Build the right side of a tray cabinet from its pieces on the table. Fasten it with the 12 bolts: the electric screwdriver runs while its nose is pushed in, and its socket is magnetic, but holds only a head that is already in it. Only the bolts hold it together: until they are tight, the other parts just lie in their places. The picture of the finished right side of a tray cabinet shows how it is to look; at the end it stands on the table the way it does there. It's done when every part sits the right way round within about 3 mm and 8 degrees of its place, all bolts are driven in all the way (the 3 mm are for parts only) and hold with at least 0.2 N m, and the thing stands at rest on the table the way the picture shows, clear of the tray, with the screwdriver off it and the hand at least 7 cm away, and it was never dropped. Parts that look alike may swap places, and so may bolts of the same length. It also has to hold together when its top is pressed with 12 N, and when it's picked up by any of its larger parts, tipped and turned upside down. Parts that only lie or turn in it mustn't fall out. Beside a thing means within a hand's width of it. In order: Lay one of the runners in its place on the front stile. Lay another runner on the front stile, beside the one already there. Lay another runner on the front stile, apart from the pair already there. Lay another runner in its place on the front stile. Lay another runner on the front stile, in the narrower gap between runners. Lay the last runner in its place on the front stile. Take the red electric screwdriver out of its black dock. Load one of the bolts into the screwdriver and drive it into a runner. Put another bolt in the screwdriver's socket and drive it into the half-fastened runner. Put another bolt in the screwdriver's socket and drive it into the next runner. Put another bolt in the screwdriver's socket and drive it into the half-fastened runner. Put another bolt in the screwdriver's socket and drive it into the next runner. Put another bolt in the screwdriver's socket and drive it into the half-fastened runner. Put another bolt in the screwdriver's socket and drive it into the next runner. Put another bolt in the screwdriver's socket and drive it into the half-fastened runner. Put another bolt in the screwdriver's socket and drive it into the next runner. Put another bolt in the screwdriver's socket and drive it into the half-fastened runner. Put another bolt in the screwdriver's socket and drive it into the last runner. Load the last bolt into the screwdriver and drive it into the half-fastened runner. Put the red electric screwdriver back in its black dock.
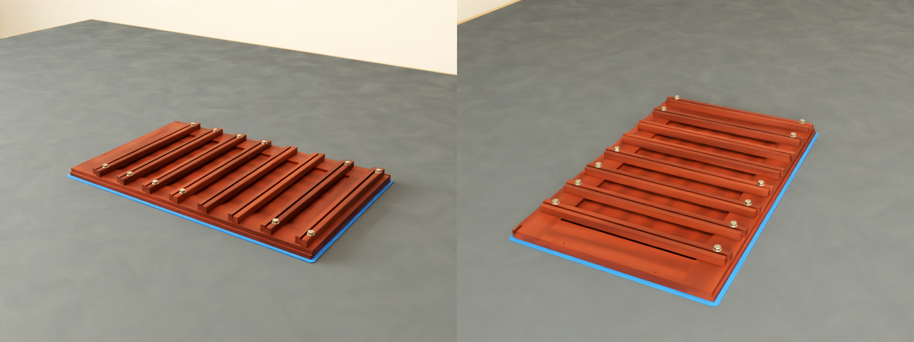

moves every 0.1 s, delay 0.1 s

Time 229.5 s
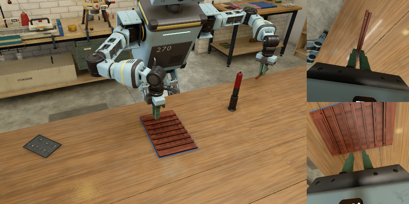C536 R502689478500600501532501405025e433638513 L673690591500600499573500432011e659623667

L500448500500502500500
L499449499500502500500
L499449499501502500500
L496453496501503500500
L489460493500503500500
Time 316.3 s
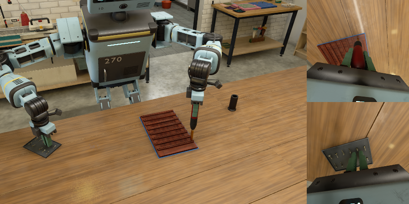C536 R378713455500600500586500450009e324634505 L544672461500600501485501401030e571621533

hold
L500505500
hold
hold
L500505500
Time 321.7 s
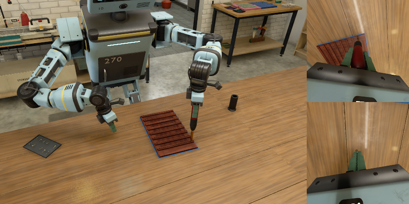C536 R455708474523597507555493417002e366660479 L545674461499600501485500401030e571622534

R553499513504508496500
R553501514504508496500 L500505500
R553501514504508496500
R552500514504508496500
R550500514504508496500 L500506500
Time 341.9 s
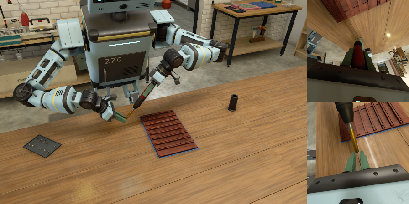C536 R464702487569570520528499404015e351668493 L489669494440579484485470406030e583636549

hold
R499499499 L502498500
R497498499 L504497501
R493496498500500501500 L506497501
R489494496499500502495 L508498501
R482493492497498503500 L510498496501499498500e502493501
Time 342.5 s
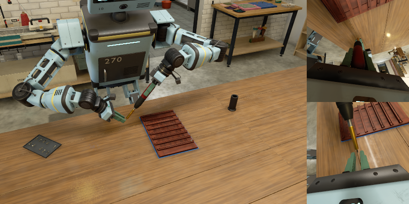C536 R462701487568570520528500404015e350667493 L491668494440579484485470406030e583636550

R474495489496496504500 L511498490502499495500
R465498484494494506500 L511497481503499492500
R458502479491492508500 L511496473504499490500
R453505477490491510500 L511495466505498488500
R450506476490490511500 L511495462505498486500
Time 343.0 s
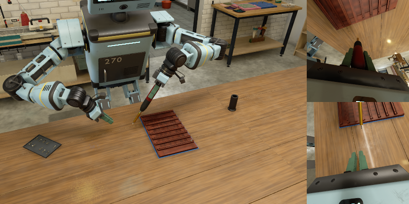C536 R446699479559579517537493407009e340658494 L497667486450586487483476404030e580631545

R449506476490489511500 L511495460505498485500
R449506476490489511500e484476508 L510494459504497484500
R449506475491489511500 L510494460504497484500
R449506476491488511500 L511494461504498485500
R449506476492488512500 L511497465504498486500
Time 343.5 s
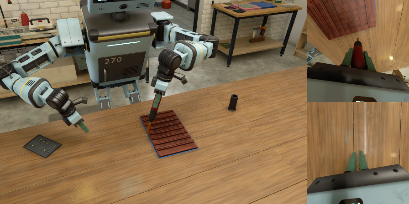C536 R418703466538592511557486419009e330645499 L502664464478597494483490402030e563620526

R449505475493488513500 L509499470503498488500
R450505476493488512500 L507504478502499491500
R450505477493488512500 L505507485502499494500
R452507478494488512500 L503507491501499496500
R457508479496489511500 L501506496
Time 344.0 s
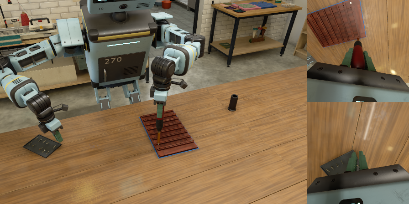C536 R389706453515599504577492436009e326638503 L506665449497600500484500401030e545616517

R467510484497492509500 L500504499
R478511489497495506500
R488511494498497503500 L500499501
R495508497
R499505500500500501500
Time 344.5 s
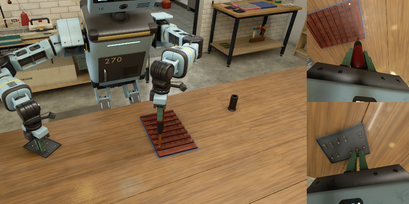C536 R373711446501600500585500448009e325638504 L506668448499600500485500401030e544617516

hold
hold
R500500500
hold
hold
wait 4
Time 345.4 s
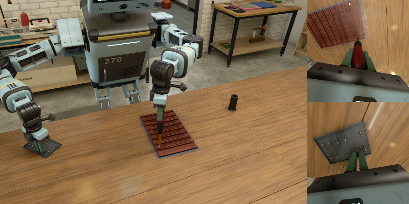C536 R373713446500600500585500448009e325639504 L506668448499600500485500401030e544617516

hold
hold
hold
hold
hold
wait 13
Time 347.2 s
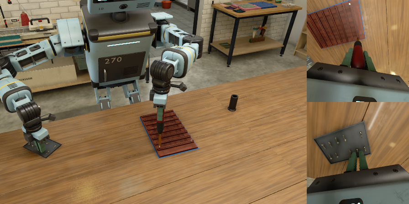C536 R373713446500600500585500448009e325639504 L506668448499600500485500401030e544617516

hold
hold
hold
hold
hold
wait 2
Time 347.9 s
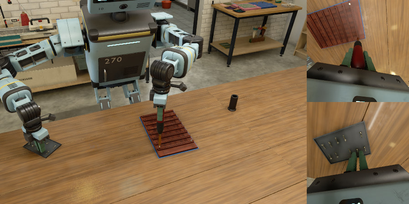C536 R373713446500600500585500448009e325639504 L506668448499600500485500401030e544617516

hold
hold
hold
hold
hold
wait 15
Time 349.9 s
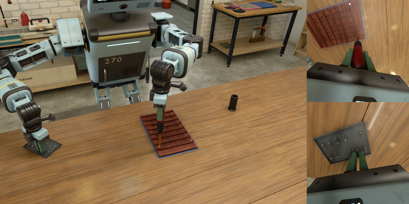C536 R373713446500600500585500448009e325639504 L506668448499600500485500401030e544617516

hold
hold
hold
hold
hold
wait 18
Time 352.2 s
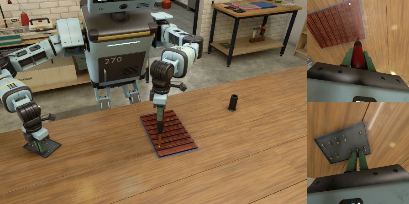C536 R373713446500600500585500448009e325639504 L506668448499600500485500401030e544617516

hold
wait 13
L500500500
L500501500
L500502500
L500502500
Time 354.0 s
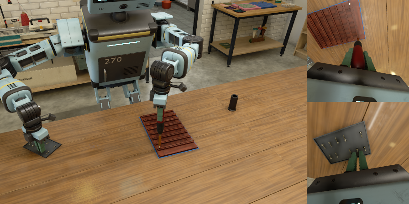C536 R373713446500600500585500448009e325639504 L506668448499600500485500401030e544617516

hold
L500500501
L500500501
L500501500
L500501500
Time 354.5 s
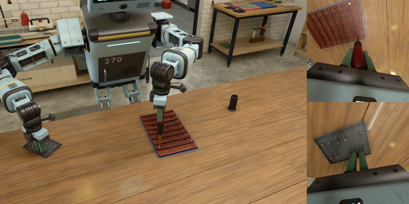C536 R373713446500600500585500448009e325639504 L506669449499600500485500401030e544618516

L500501500
hold
L500501500
L500502500
L500503500
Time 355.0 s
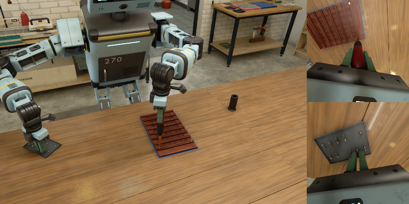C536 R373713446500600500585500448009e325639504 L506670448499600500485500401030e544618516

L500502500
L500502500
L500502500
L500499500
hold
hold
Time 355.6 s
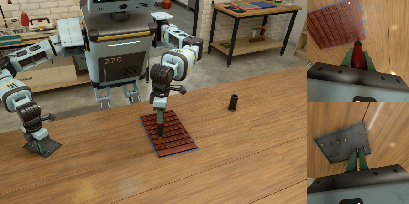C536 R373713446500600500585500448009e325639504 L506671448499600501485500401030e544619516

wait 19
L500501500
L500504500
L500506500
L500506500
hold
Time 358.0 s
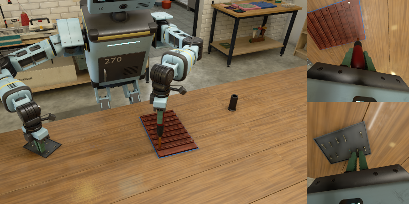C536 R373713446500600500585500448009e325639504 L506672449499600500485500401030e544619516

hold
hold
hold
hold
L501505500
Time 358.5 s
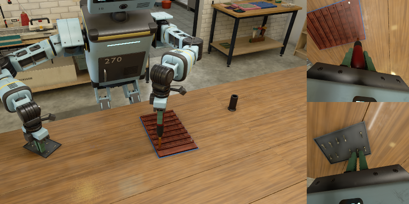C536 R373713446500600500585500448009e325639504 L506672449499600500485500401030e544619516

hold
hold
L500504500
L500505500
hold
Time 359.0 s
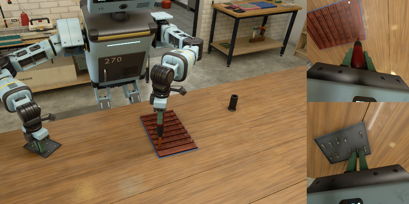C536 R373713446500600500585500448009e325639504 L506672449499600500485500401030e545620516

hold
hold
hold
L500505500
hold
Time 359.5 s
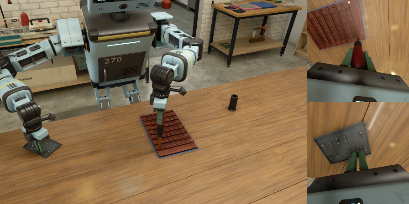C536 R373713446500600500585500448009e325639504 L506672449499600500485500401030e545620516

hold
hold
L500505500
hold
hold
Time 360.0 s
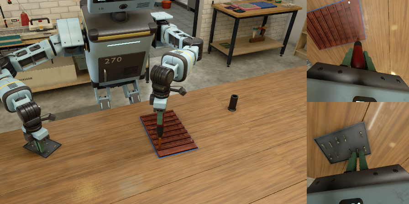C536 R373713446500600500585500448009e325639504 L506673449499600500485500401030e544620516

R500502499500502500500
R499505499500505500500 L500505500
R499507499
R500507500
R500506500 L500505500
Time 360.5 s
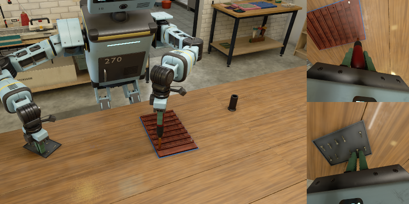C536 R373714446500600500583500444009e326639504 L506673449499600500485500401030e544620516

R500505499
hold
hold
R500502500500500500491 L500505500
hold
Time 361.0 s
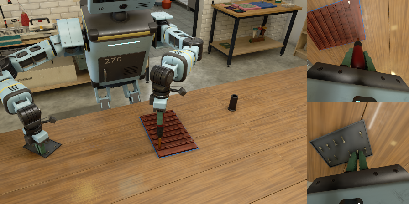C536 R373716446500600500583500444009e326640504 L506673449499600500485500401030e545620516

hold
L500505500
hold
hold
L500505500
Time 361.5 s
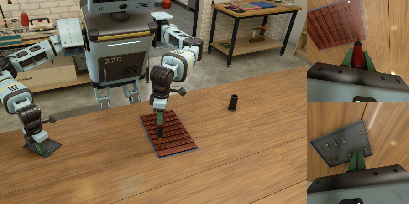C536 R373716446500600500583500444002e326640504 L506673449499600500485500401030e545620516

hold
hold
L500505500
hold
hold
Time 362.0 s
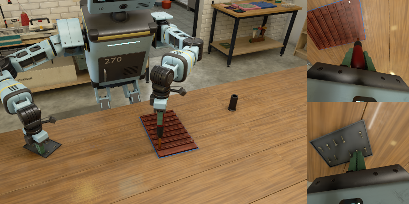C536 R372716446500600500583500444002e326640504 L506673449499600500486500401030e545620516

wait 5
R501501500
R500497500
R501492500
R502486500500501500500 L501505500
R508484502500502499500
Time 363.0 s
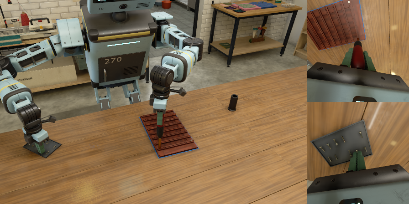C536 R373714446500600500583500444002e326639504 L506673449499600500485500401030e545620516

R517485505501503498500
R528489508501504498500
R539494512502505497500
R546498515502507496500 L500506500
R551500517502508496500
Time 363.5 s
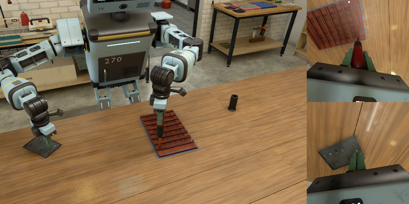C536 R385708449503600501579498439002e327641501 L506673449499600500485500401030e545620516

R553501517502508496500
R553501516502508495500
R553500517502508495500
R553500517502508495500e528519483
R553500516503508496500
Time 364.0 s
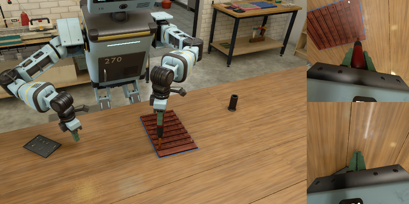C536 R414707458512599504568494427002e339653493 L506674449499600500485500401030e545620516

R553500516503508496500
R553500516503507495500
R552500517503507495500
R552500517503508496500
R553501516503508496500
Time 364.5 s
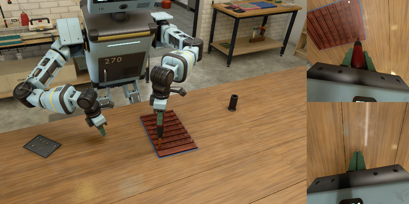C536 R443707467521598507556493417002e358664485 L506674449499600500485500401030e545620516

R553502516503508496500
R552501516504508496500
R552500516504508495500
R553500516503507495500
R552500516503507496500
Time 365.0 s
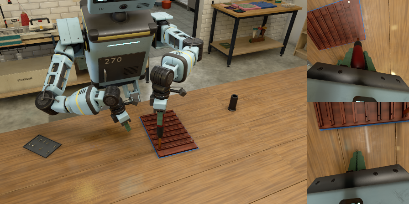C536 R472707476530595509542496409002e382673481 L506674449499600500485500401030e545620516

R550500515504507496500
R546502514504507496500
R538505512503506497500
R527507509502504498500
R515509505
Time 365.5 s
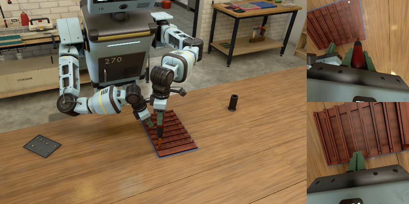C536 R499708484537592511530500405002e404676484 L506674449499600500485500401030e545620516

R507509502500501499500
R503507500
R501504499
hold
hold
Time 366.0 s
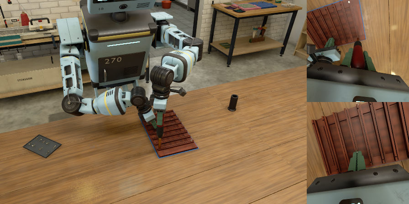C536 R503711485539591511528500404002e407678486 L506674449499600500485500401030e545620516

R499503499
hold
hold
hold
hold
hold
hold
R499504499
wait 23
L500498500
L500486500
R500502499 L500485500
R500498500 L500489500
